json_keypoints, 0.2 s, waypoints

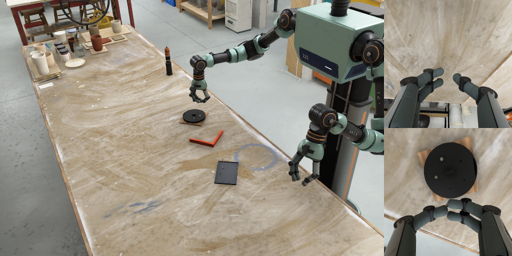R 436 -515 77, 0 0 -100, 53 -85 0, 0, tips 0 -9 129, 12 7 131, -12 5 130. L 500 359 226, 36 10 -93, -18 98 4, 17, tips 0 18 146, 12 -16 146, -12 -16 146. Base. Camera 1214 1045 1108, -34 -75 -57, -89 45 -6
{"right": {"points": [435.8, -515.1, 196.9, 430.6, -506.6, 76.9, 441.2, -523.5, 76.9], "thumb": [0.0, -8.8, 129.4], "index": [11.5, 7.3, 130.6], "middle": [-11.5, 5.4, 130.0]}, "left": {"points": [457.6, 347.0, 337.6, 496.9, 377.5, 226.9, 503.7, 341.2, 225.4], "thumb": [0.0, 18.1, 145.9], "index": [11.5, -16.0, 146.2], "middle": [-11.5, -16.1, 146.4]}, "base": [0.0, 0.0, 0.000]}

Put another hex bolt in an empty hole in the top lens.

{"right": {"points": [436.3, -515.3, 191.8, 431.1, -506.8, 71.8, 441.7, -523.8, 71.8], "thumb": [0.0, -8.2, 129.3], "index": [11.5, 6.6, 130.4], "middle": [-11.5, 5.7, 130.0]}, "left": {"points": [457.6, 346.9, 337.7, 496.9, 377.5, 226.9, 503.7, 341.0, 225.5], "thumb": [0.0, 17.8, 145.8], "index": [11.5, -15.2, 146.1], "middle": [-11.5, -16.2, 146.3]}, "base": [0.0, 0.1, 0.000]}
